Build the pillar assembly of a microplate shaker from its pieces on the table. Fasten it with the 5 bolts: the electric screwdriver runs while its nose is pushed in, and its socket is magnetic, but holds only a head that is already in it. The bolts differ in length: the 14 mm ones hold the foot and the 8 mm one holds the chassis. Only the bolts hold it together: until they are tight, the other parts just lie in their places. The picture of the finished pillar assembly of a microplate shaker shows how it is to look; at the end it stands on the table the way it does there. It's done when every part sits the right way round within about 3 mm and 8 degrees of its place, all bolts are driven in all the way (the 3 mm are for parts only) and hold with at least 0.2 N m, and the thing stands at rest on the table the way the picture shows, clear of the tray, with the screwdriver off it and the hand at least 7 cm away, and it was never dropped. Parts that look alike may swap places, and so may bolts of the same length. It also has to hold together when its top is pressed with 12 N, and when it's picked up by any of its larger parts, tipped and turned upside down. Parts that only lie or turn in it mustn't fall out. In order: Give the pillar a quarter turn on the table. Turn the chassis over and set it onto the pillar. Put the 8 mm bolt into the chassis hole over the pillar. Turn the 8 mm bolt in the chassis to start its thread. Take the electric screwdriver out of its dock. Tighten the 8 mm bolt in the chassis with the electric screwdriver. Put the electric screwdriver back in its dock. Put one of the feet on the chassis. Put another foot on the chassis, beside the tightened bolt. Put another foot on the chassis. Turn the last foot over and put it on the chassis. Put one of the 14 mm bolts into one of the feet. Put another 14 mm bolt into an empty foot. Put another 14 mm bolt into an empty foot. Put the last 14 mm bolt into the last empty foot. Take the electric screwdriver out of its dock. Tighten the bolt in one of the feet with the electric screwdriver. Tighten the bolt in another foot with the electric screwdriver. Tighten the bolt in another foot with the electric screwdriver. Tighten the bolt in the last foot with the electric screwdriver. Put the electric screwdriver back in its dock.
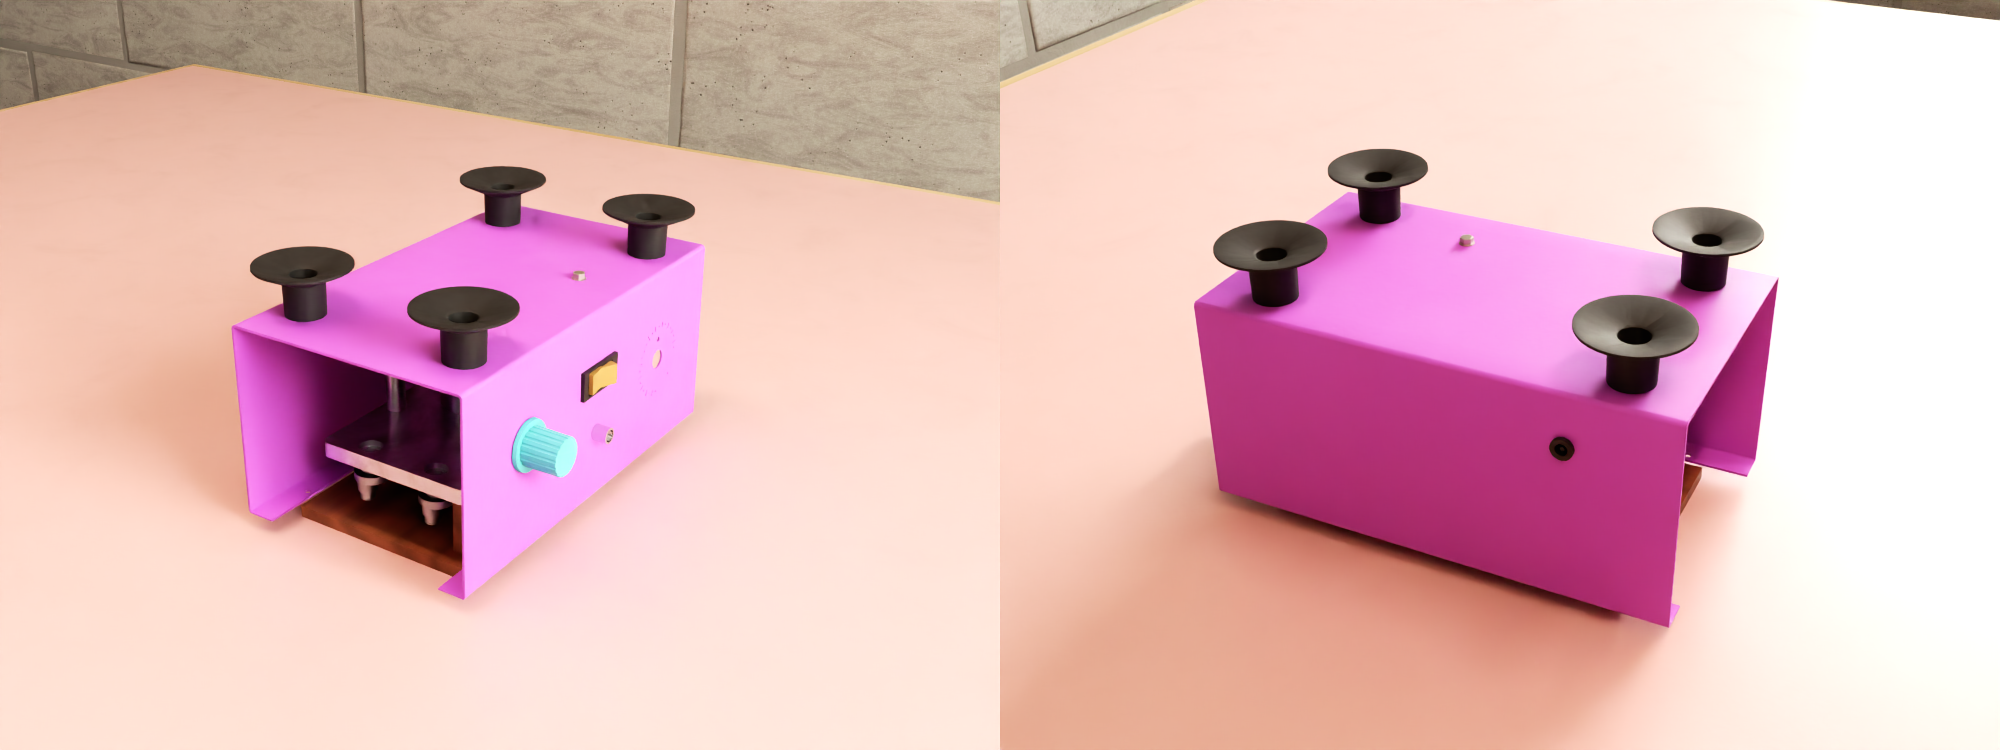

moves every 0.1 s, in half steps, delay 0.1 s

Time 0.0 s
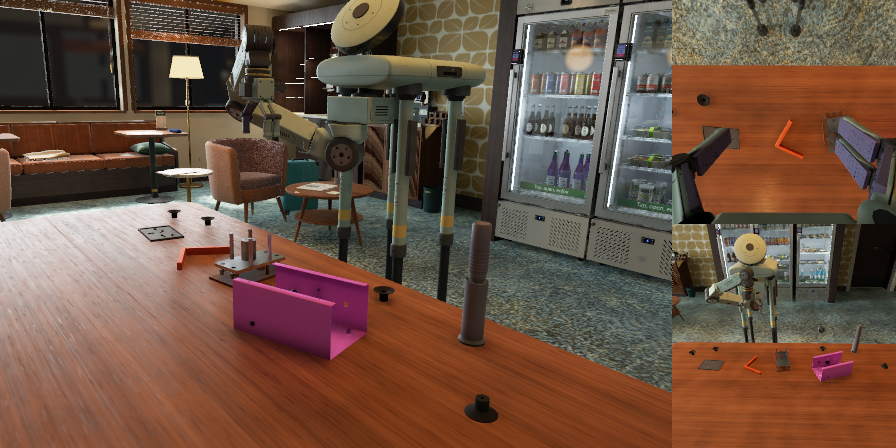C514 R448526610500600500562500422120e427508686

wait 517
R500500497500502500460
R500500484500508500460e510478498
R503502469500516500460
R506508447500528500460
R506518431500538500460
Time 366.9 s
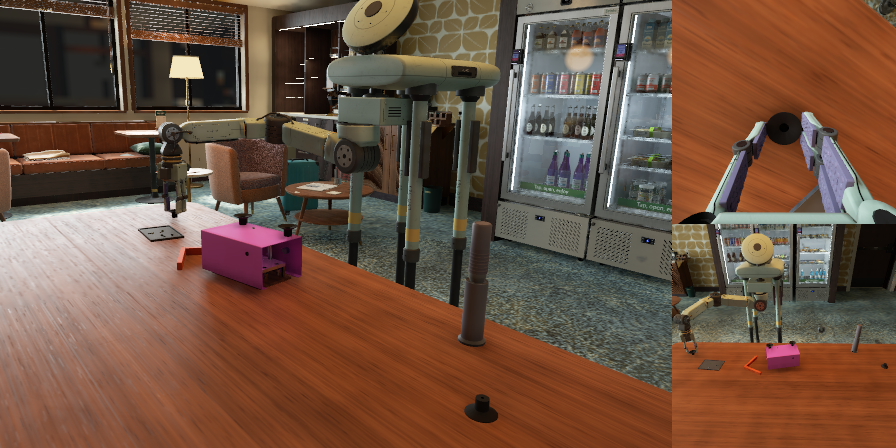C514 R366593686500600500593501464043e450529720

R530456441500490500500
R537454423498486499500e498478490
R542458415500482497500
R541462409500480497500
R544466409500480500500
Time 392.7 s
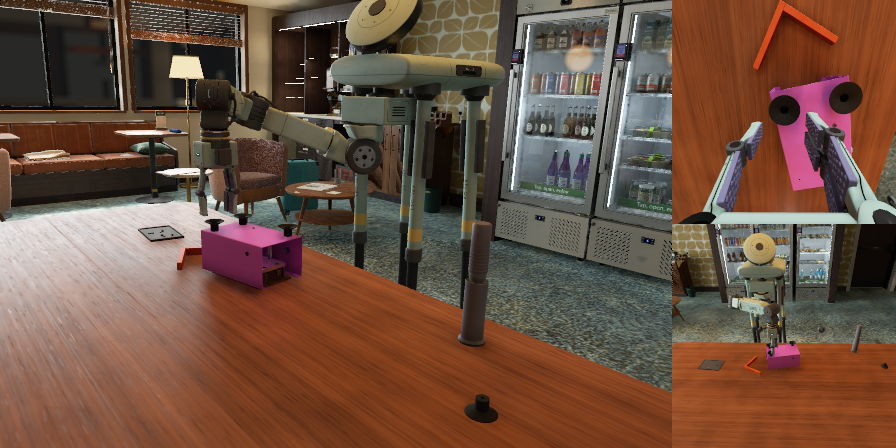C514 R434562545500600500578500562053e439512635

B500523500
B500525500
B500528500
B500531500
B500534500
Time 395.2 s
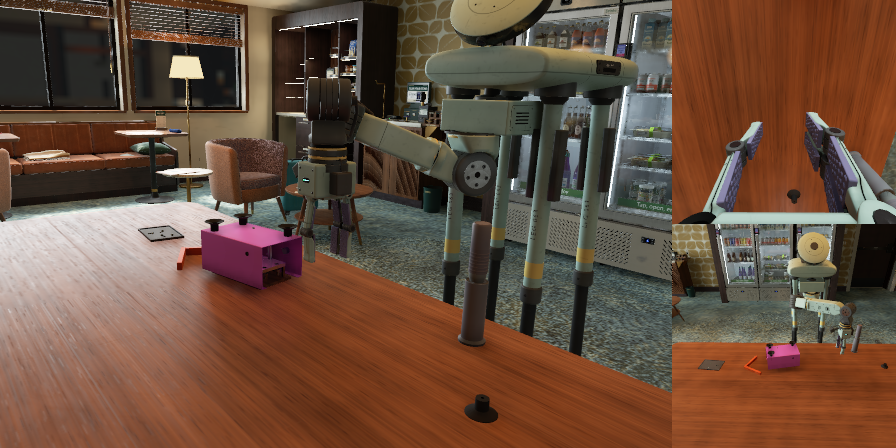C514 R498562464500600500578500562053e502512556

B500535500
B500533500
B500530500
B500528500
B500525500
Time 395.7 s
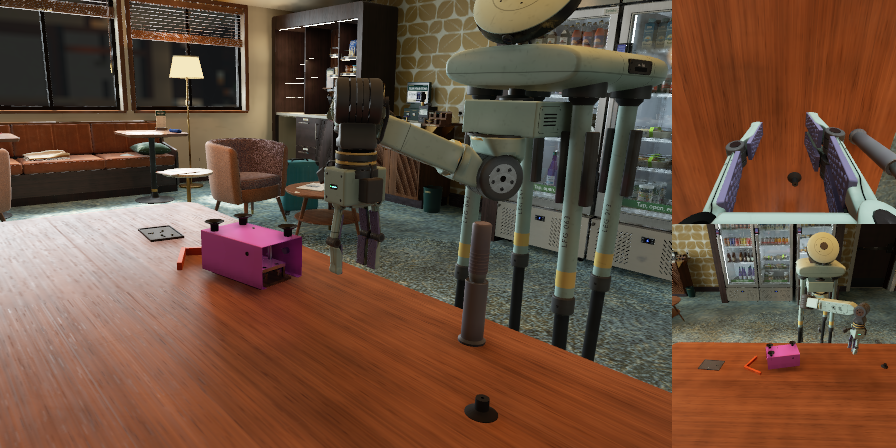C514 R509562451500600500578500562053e513512542

B500522500
B500519500
B500516500
B500513500
B500509500
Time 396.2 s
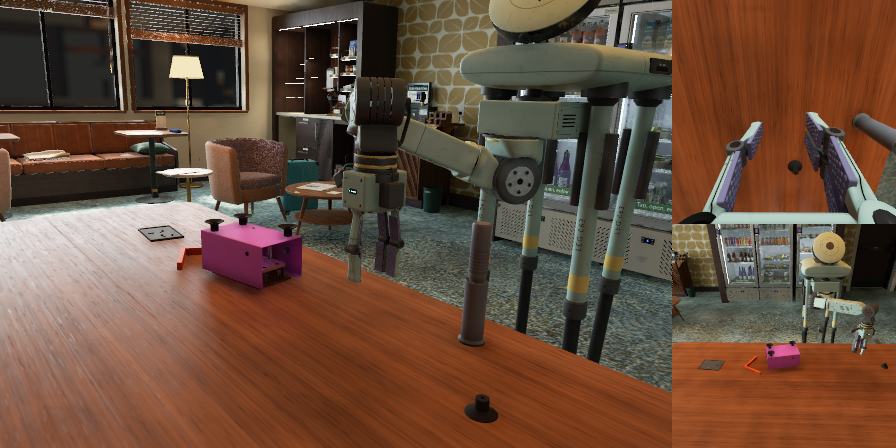C514 R515562443500600500578500562053e520512533

B500506500
hold
hold
hold
hold
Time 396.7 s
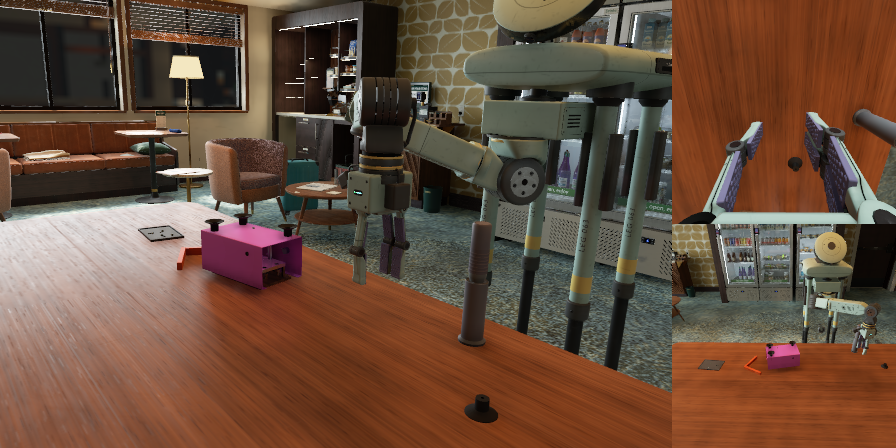C514 R517562441500600500578500562053e522512531

hold
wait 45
R501500498500500500476
R509496492503498503500
R522494484508494507500
R539496473512488510500
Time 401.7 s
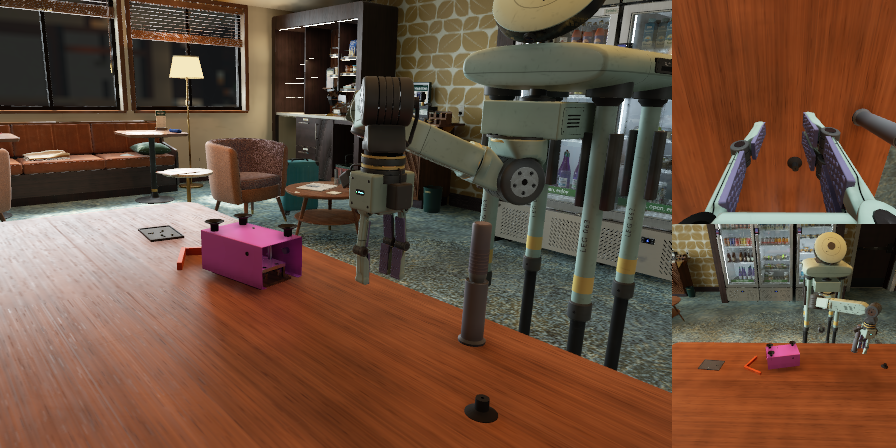C514 R518562440499600502578500563042e522511530

R553502463517484517500
R567510452523480522500
R577518445526476528500
R579530442526474531500
R574536445524474531500
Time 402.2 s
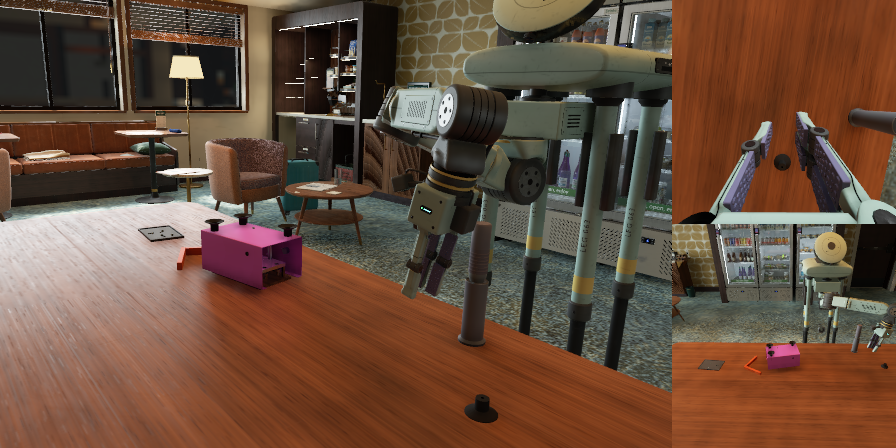C514 R534564429479596518566500575030e533508510

R574542445522474532500
R573544446521474534500
R570550447518474534500
R564554450517476533500
R553556456513480527500
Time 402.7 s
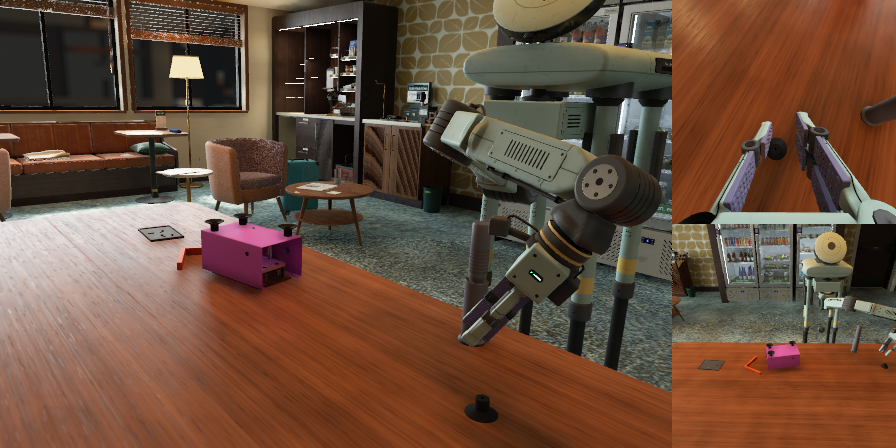C514 R552576415447580528547500588029e554514485

R543554463510484522500
R527546475505488515500
R516536485502492510500
R505520494
R501506498
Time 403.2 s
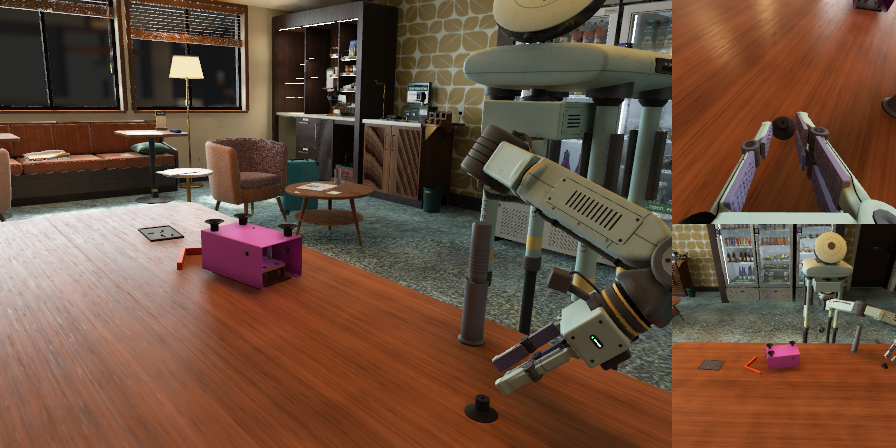C514 R560587407433569527537500593029e569524473

hold
hold
hold
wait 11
R496506502
R489512504
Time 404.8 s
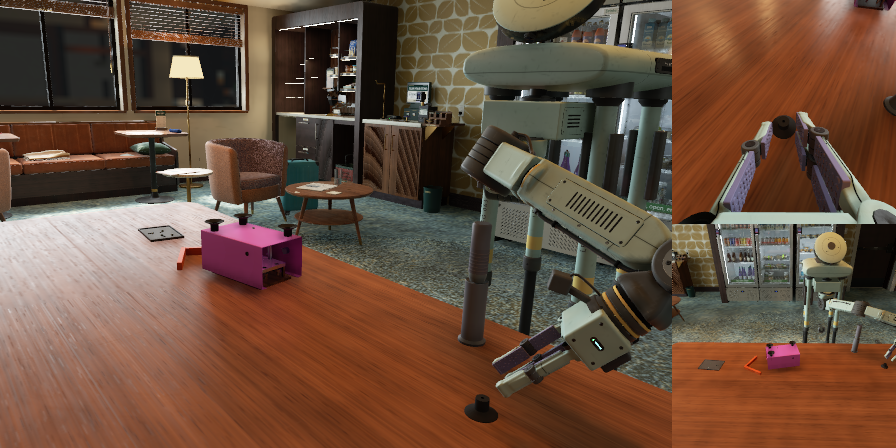C514 R560588407433569526537500593029e569524473

R482518506
R478522507
R479522509501500498500
R482522508
R485516505
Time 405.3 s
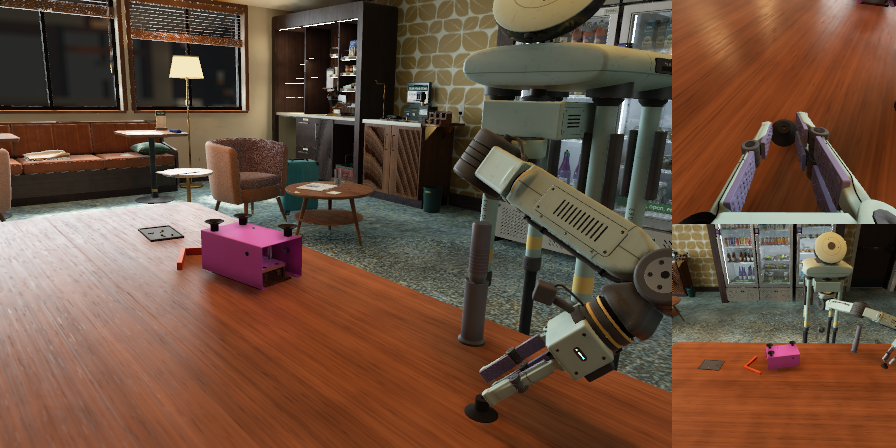C514 R556592409433569526537500593029e565526474

R489512504
R493506502
R496504502
hold
hold
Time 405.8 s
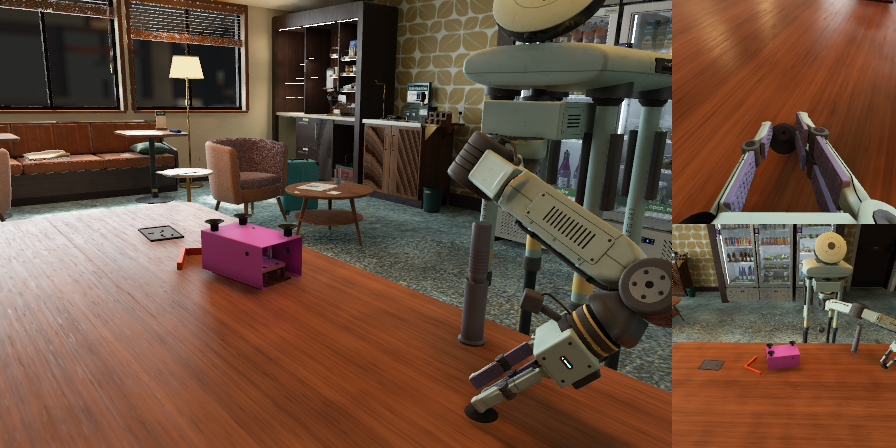C514 R553595410433570527537500593029e564527475

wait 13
R500500500500500500481
hold
hold
hold
hold
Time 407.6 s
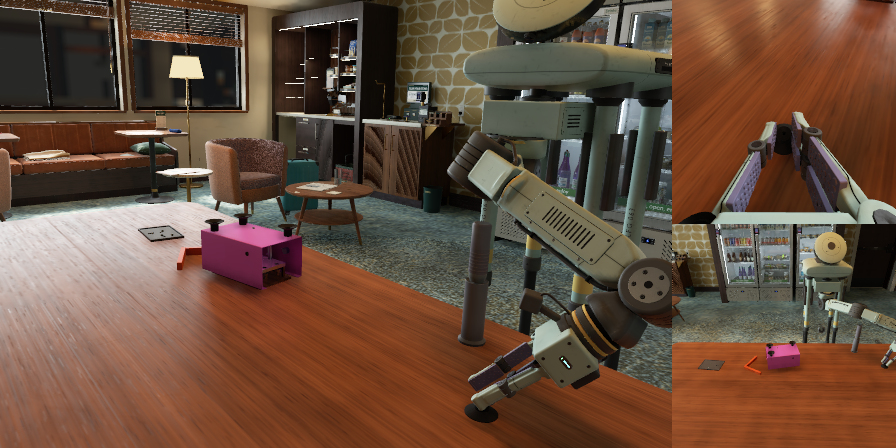C514 R553595410433570527537500593018e563527475

hold
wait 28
R500496500
R500490500498500499500
R497482500495500490500
R496476502491500479500
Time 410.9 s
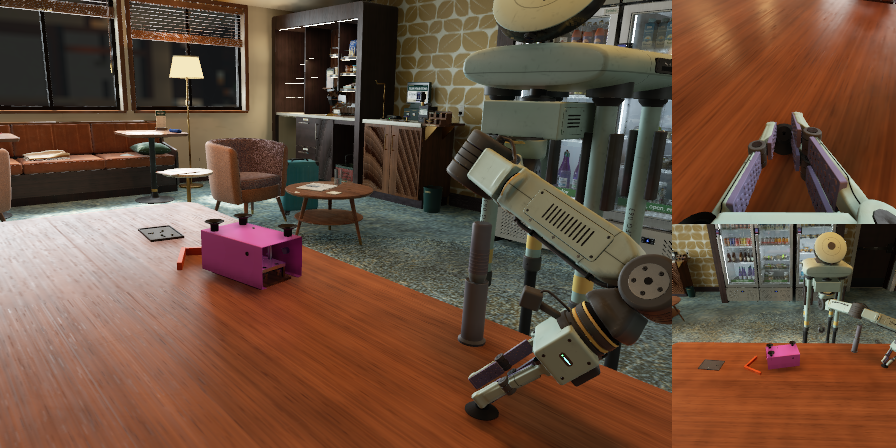C514 R553594410434571526537500593018e563526475

R493474502487500465500
R495476503484500454500
R495482503480500446500
R495490503478500439500
R493496502475500437500
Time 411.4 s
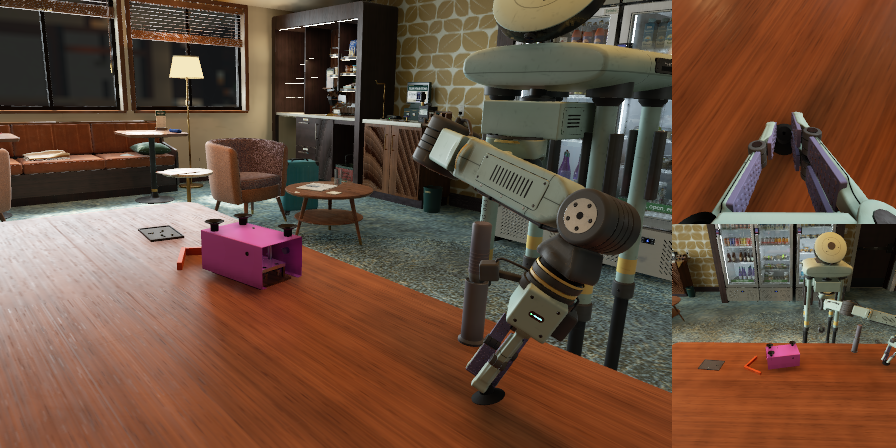C514 R552588411464592514536500593018e549520486

R493500502475500437500
R493502502475500437500
R493506502475500437500
R492508503475500434500
R492510503475500434500
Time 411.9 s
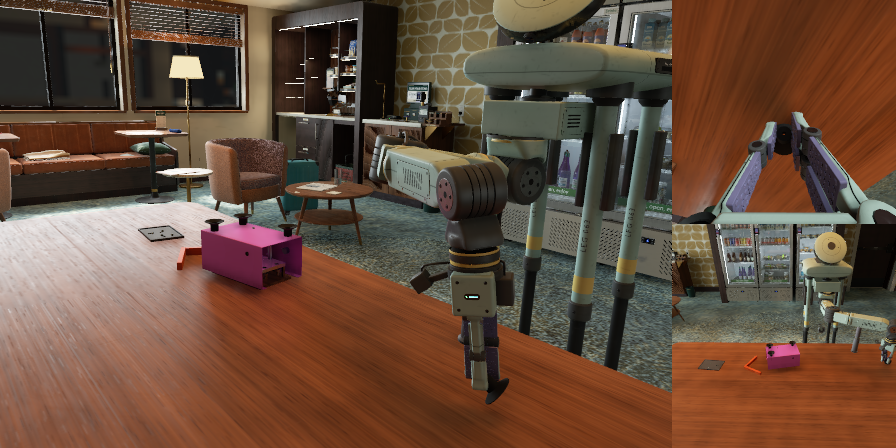C514 R551588411519598493536500593018e530529504

R493518502477500441500
R493526502479500448500
R493528502483500459500
R496526502488500468500
R499522502493500481500
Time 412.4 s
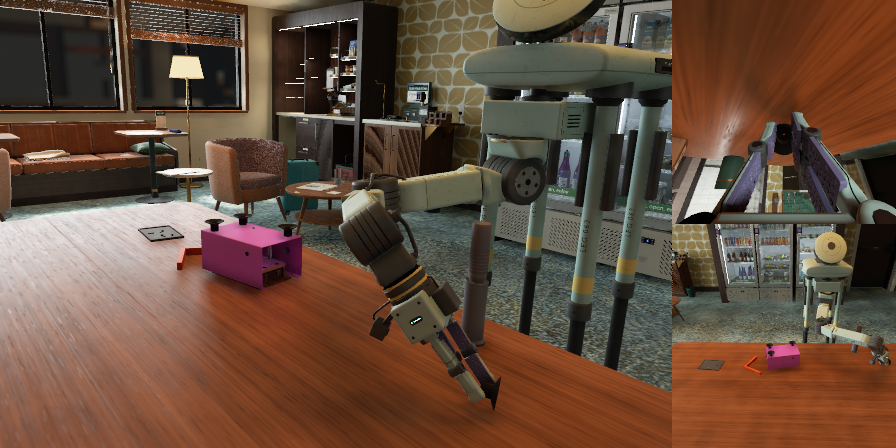C514 R549593412560576476536501593018e522551516

R500516500
R500508500
R500506500
hold
hold
hold
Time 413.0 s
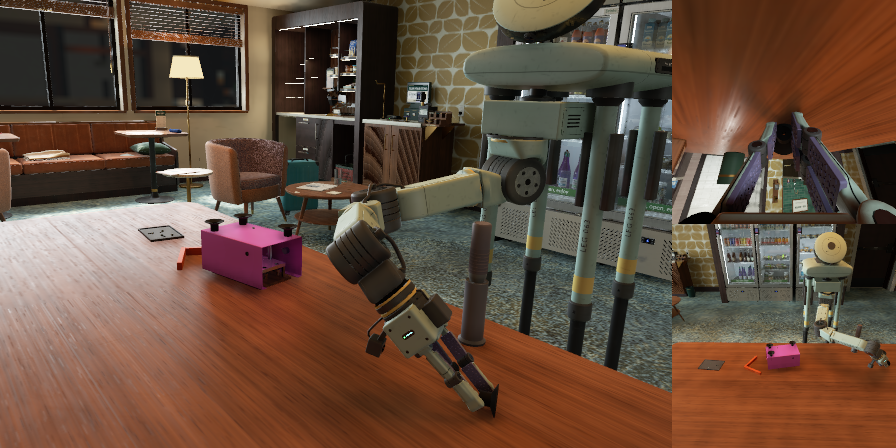C514 R549596412565572475536500593018e522556517

hold
hold
hold
R500502500500500500514
R500502500500500500509
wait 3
R499500502
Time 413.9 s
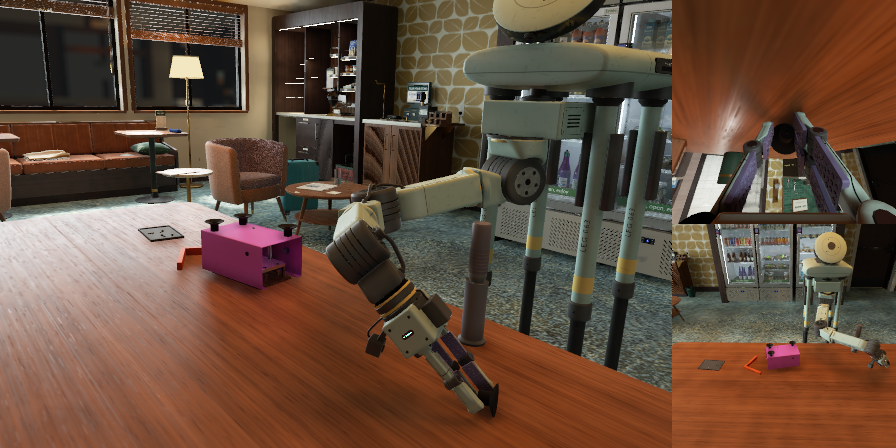C514 R549596412565572475536500593026e522556517

R496496502
R492486503
R488478505
R486474507
R485474505
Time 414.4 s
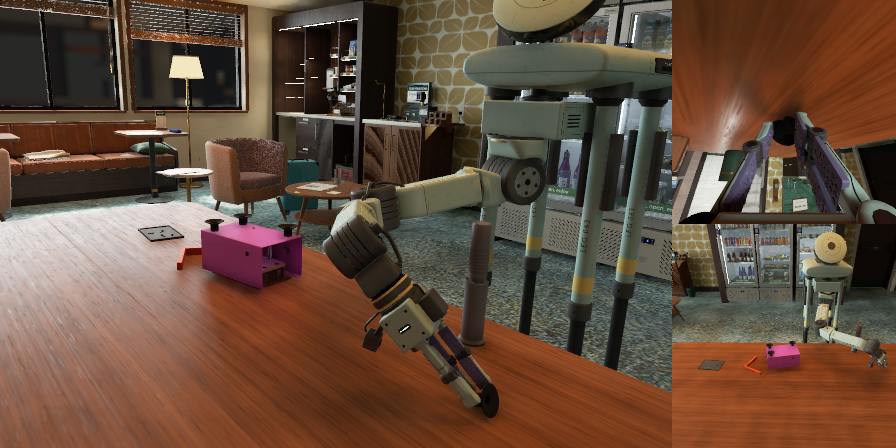C514 R547594413565572475536500593027e522555517

R486476504
R490482502
R496490502
hold
hold
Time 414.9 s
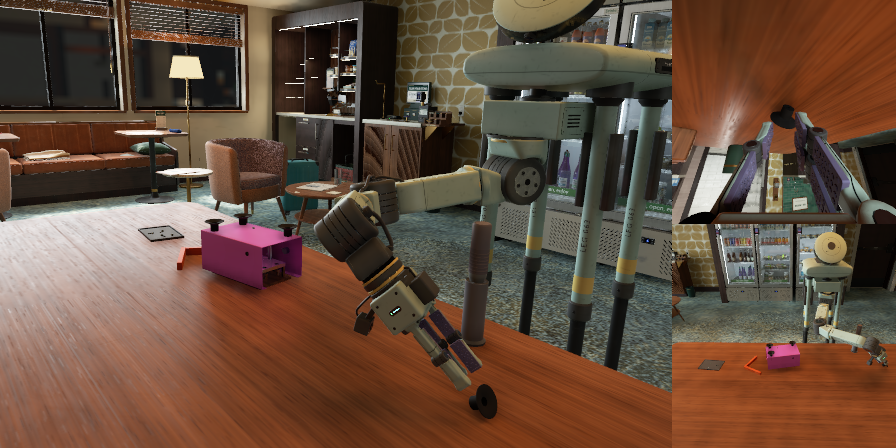C514 R544589414564572475536500593027e521552518

R500500500
hold
hold
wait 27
R500496500502502501531
R503488497502502507500
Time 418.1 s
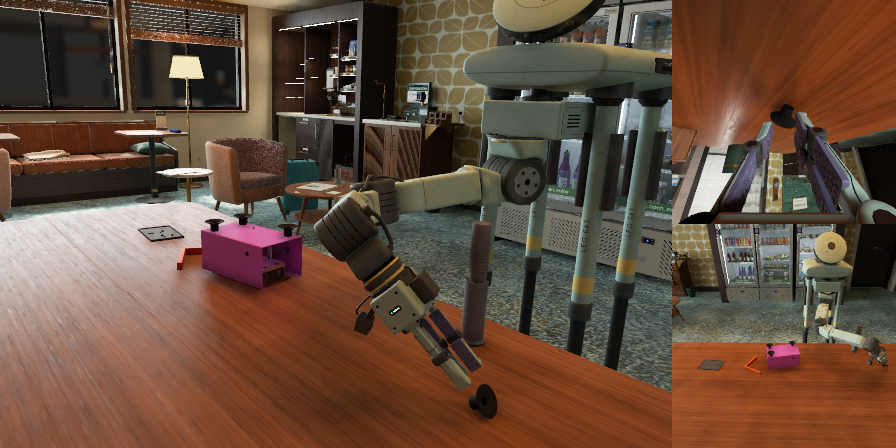C514 R544589414564572475536500593027e521552518

R507480495505504515500
R512476492510508525500e502456489
R513476490515512531500
R516476487519514540500
R519480484522514545500
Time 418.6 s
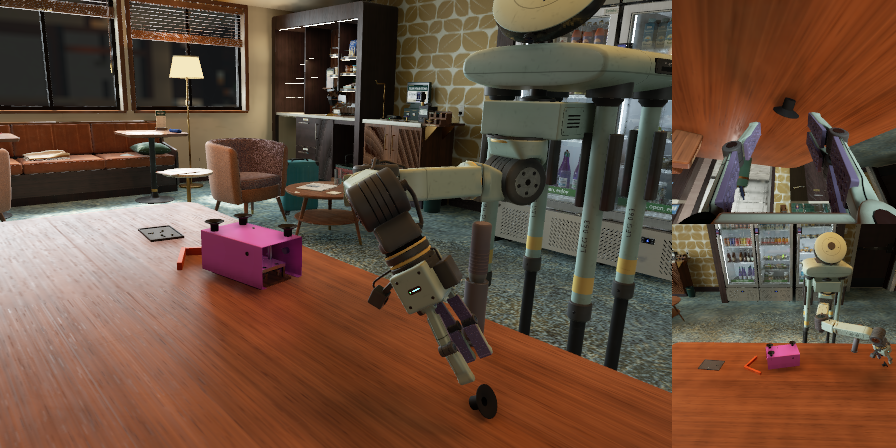C514 R546583412547585478543500590058e521544516

R522486484525514548500
R522492487528516548500
R520494489527516545500
R520496489527516545500
R520498489529516543500
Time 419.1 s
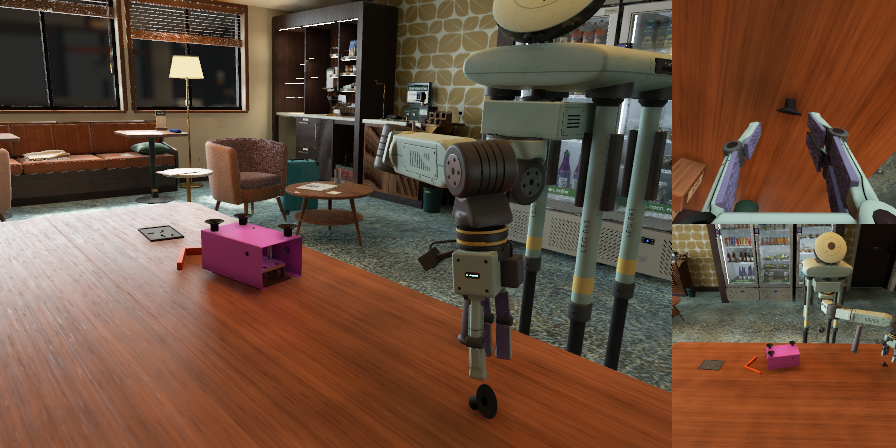C514 R552580408507600496555500584058e532524502

R522502487532516543500
R520508489533514541500
R520514489531514540500
R517520493528512535500
R512524495522510527500
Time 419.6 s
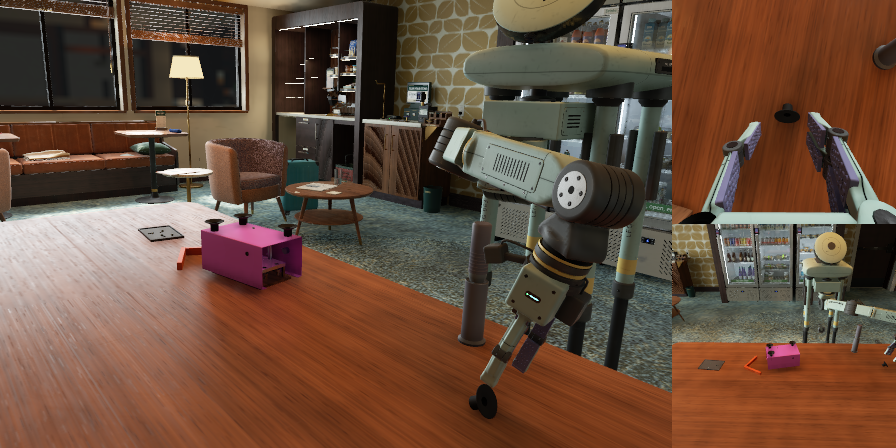C514 R557582405473593525566500575058e556521481

R508526497516508519500
R504520498510504513500
R502512501
R502504501502500501500
hold
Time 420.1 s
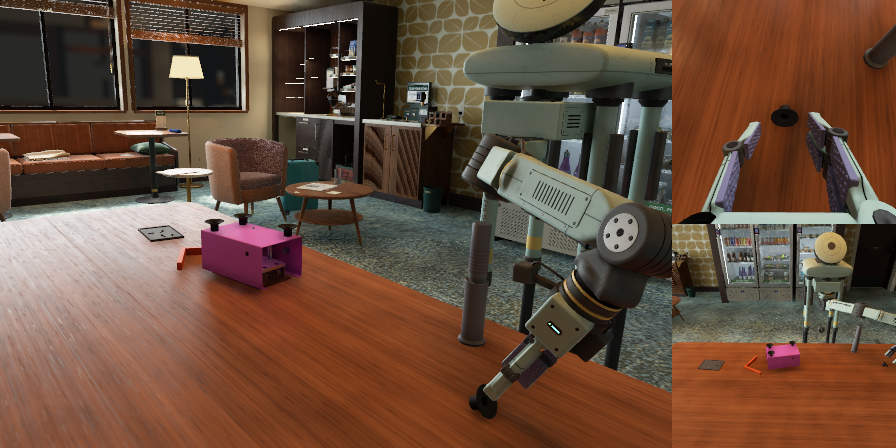C514 R558586405463586536569501572058e569527472

hold
hold
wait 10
R499504502
R496512505
R492520509
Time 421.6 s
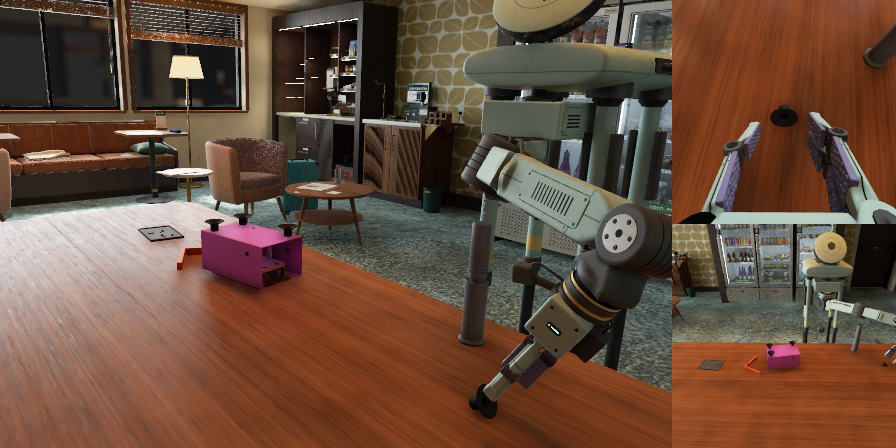C514 R558587405463586536570500572058e569527473

R488526511
R487528512
R488528511
R492524509500502500500
R493516508
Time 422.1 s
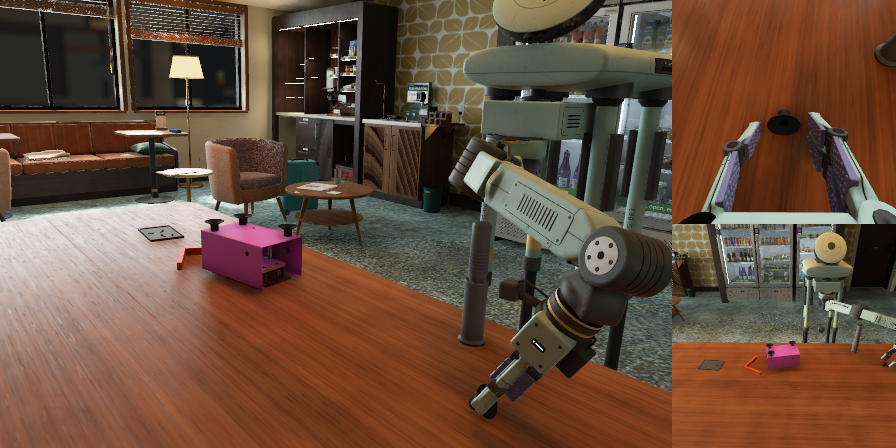C514 R556594408463586536570500572058e564529474

R496510505
R497506503
hold
hold
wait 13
R500500500500500500482
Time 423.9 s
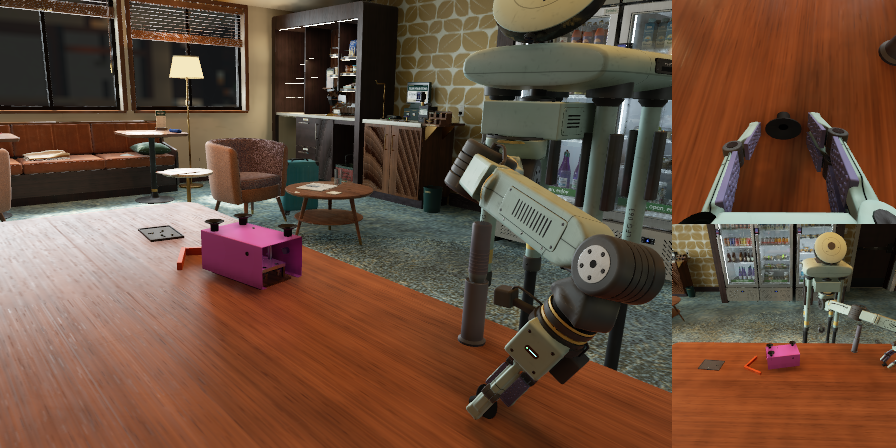C514 R555596409463586536570500571058e562530475

hold
hold
hold
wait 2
R500500500500500500495
hold
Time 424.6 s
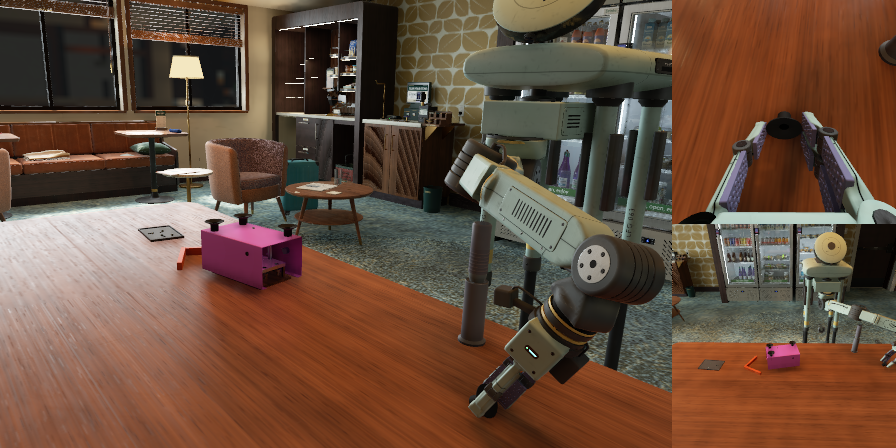C514 R555596409463586536570500571043e562530475

hold
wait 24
R496494505
R490482512
R479468524497504497500
R470458538494510495500
